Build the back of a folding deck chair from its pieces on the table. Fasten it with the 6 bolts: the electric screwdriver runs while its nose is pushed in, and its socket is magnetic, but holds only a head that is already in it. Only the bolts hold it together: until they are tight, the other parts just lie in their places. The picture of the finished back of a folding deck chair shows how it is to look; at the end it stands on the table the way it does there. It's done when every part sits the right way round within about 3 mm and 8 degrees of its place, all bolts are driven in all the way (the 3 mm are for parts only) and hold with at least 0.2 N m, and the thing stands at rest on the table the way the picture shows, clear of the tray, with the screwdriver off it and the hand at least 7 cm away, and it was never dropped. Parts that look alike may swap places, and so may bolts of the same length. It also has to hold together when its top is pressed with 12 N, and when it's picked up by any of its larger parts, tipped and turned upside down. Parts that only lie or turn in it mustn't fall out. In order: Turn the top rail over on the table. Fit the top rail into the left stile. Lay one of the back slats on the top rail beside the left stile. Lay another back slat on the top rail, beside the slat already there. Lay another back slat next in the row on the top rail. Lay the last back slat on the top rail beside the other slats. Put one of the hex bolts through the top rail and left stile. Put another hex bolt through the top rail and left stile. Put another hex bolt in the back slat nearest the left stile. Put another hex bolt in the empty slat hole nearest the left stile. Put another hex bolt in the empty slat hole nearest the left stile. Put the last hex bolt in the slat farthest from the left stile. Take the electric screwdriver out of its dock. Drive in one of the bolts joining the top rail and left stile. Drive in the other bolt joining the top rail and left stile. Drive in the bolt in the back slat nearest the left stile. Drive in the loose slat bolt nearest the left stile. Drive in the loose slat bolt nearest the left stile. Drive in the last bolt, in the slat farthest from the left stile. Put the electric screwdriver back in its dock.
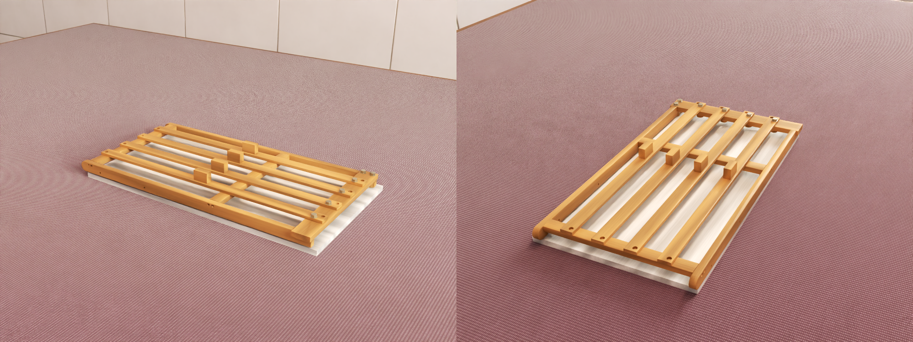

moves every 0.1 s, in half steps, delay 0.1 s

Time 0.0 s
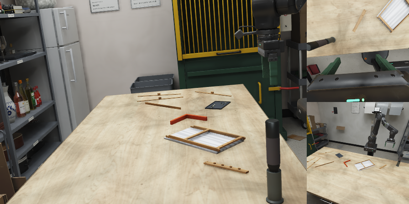C514 R585562540500600501511499599110e649459588

R500498502
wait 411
R500504502500502500460
R496516502500504502460
R488534503502510504460
R476556503505516508460
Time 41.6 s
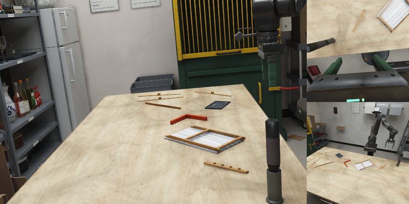C514 R584566540499600501515499599078e648460586

R466574502507522509460
R464584502507526509460
R464588502507526511500
R464590502508526513500
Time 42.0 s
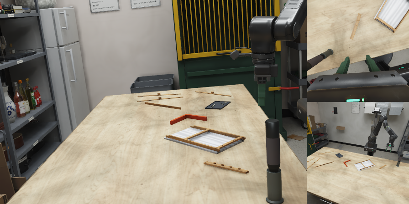C514 R576584540493599508533495594030e637466575

R464590502506526513500
R466590502504526514500
R464592500504526516500
R462590500504526516500
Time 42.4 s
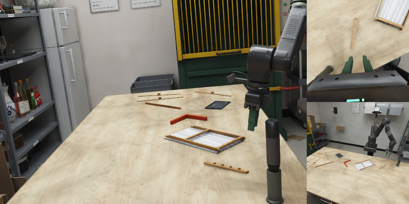C514 R567605540485598515552495585030e626477563

R462586500504526516500
R466582500504524514500
R474570499501518512500
R484546500501510508500
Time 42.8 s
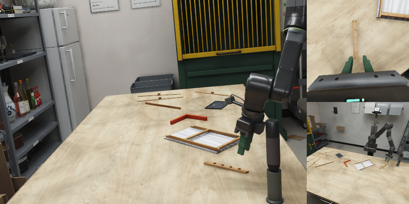C514 R560623539479596521567498575030e615491553

R494524501500504504500
R498510500498502502500
R500504500
hold
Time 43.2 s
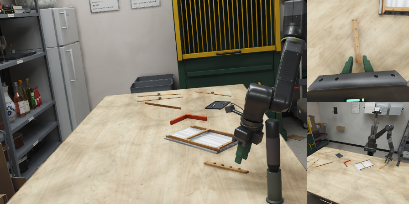C514 R558627539478595521568499573030e613493551

hold
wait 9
R502500502
hold
hold
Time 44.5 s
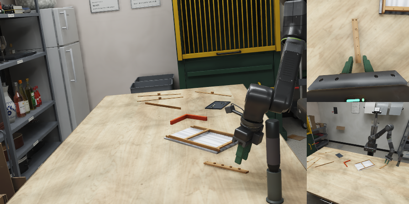C514 R558627539478595521568499573030e613494551

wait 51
R500504500
R502514500
R502524498500500502500
R502534498
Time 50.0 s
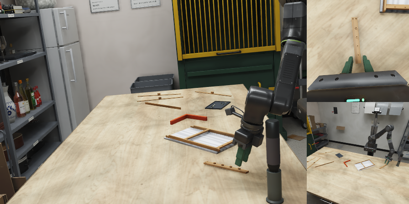C514 R558630539478595521568499573030e613495551

R502530500
R502516502
R502508502
R502506502
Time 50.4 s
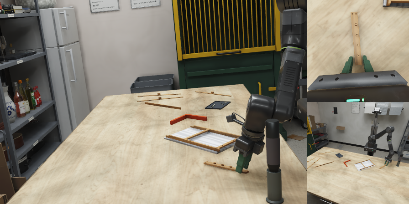C514 R559636539477595522568500573030e610500548

R502504500
hold
hold
R502498502500500500497
R502498502500500500509
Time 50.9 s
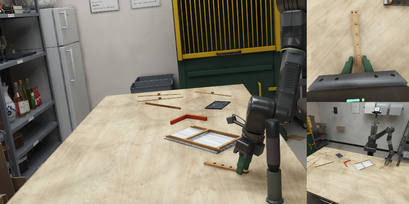C514 R559636539477595522568500573030e610500547

hold
R500498502500500500497
hold
hold
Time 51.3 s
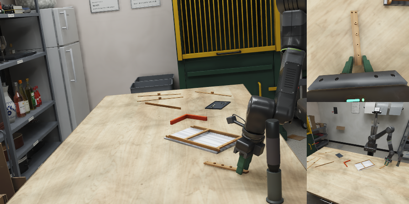C514 R559636539477595522568500573029e610500547

R502498502500500500497
hold
R502498502500500500497
hold
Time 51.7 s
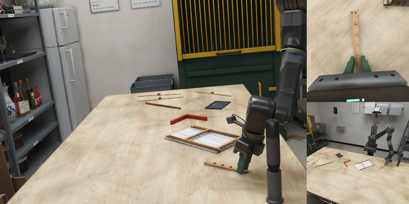C514 R559636539477595522568499573021e610500547

hold
R502498500500500500496
R502498500500500500509
hold
R500498502
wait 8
R502494502498500500500
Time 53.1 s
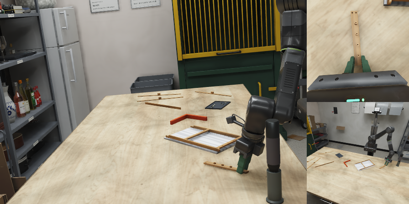C514 R559636539478595522568499573021e610500547

R502482500496500498500
R502470500493500493500
R500462502488502485500
R500458502482502480500
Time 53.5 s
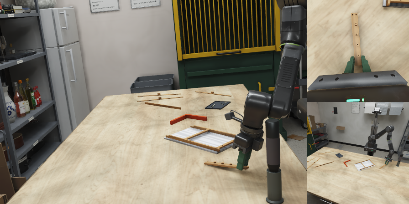C514 R559632538481597518568500573021e611497550

R502454502477502476500
R504450502475502475500
R502448502475502473500
R502448502475502473500
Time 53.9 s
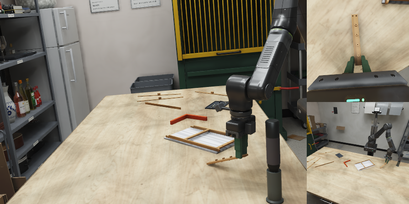C514 R559620538502600498569500572021e610488562

R502452500473502473500
R502456498473502473500
R500458498473504473500
R500462498473506473500
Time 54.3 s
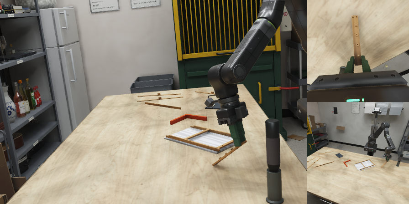C514 R559611538519596480570501571021e607486569

R500466498473506473500
R498468498473506475500
R498468498471508475500
R500470500471508475500
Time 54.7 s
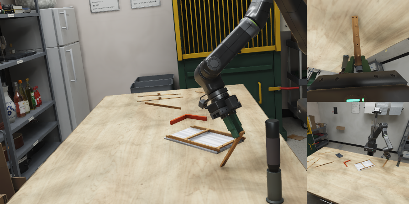C514 R558604537535584460574501567021e602487577

R500472500473506475500
R500476498471506475500
R500480496471508477500
R500484498471508477500
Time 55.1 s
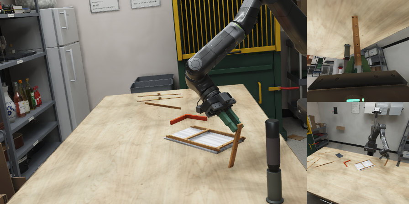C514 R557598536548563439578501562021e593492584

R498486498470508479500
R498490498470510479500
R498490498469508477500
R498494498472508479500
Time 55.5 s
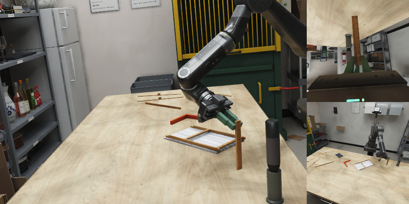C514 R557596535551542425582502557021e588497587

R498504498474506481500
R500510500478504484500
R500516500489502491500
R502516502
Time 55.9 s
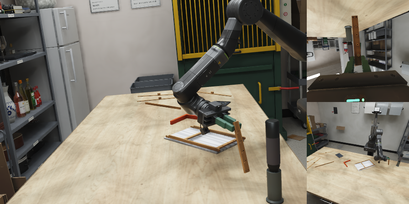C514 R555597535553522418584500554021e580507590

R502514504
R497512508
R490510517
R487510526
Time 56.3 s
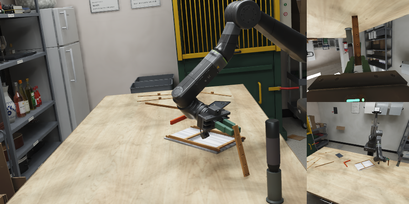C514 R554601537553521418584500554021e578511591

R483510532502502502500
R482510534504502504500
R484512534509500505500
R482514534513500509500
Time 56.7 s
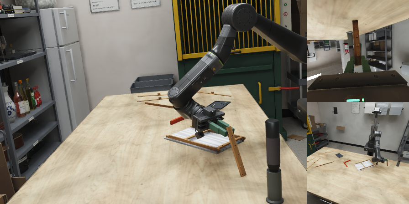C514 R550603544552525418585500553021e576512595

R480520534517500512500
R481524532522498514500
R483526530526500517500
R485528528530500521500
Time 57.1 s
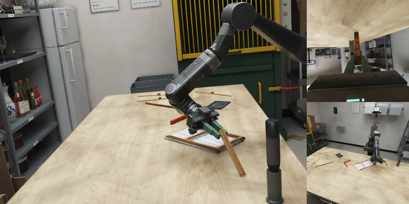C514 R546608550549540423584500554021e576511597

R487528526532500521500
R487530524532500521500
R488530521532500521500
R490530519532500521500
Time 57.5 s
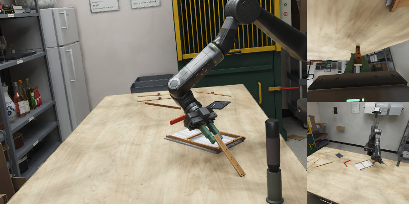C514 R542615556541564435584500554021e580506595

R490530519532500521500
R492532517532500521500
R493532513533500523500
R495530511533500523500
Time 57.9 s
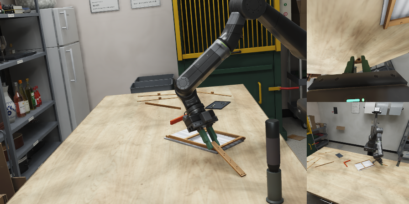C514 R540622559530583453584500553021e583502590

R497530510532500521500
R497532510532500521500
R499532508532500521500
R501530506530500519500
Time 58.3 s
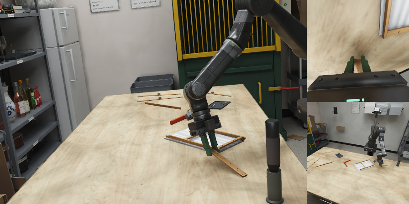C514 R539629562516595475584500554021e587500583

R501526506528500517500
R499522506524500515500
R498516504520500514500
R500512504515500510500
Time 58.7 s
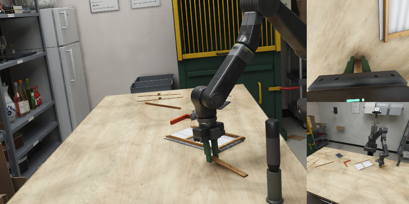C514 R538635563504600494584499554021e590501575

R502506502509500505500
R502502502
R502500502500500502500
hold
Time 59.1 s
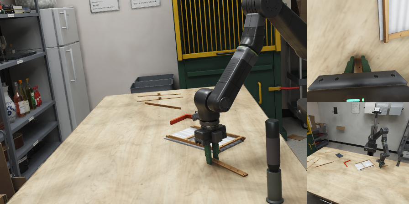C514 R538637563501600500584499553021e590502571

hold
hold
R502498502500500500514
R502498502500500500509
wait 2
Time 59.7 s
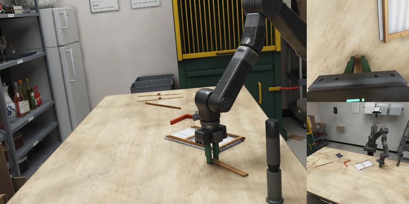C514 R538637563500600500584500554030e591502571

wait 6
R500496502
R500484502
R504472498
R514462484
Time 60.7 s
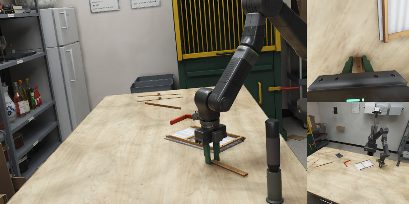C514 R538635563500600500584500554030e591501572

R523458467
R531464450
R534474446
R528484461
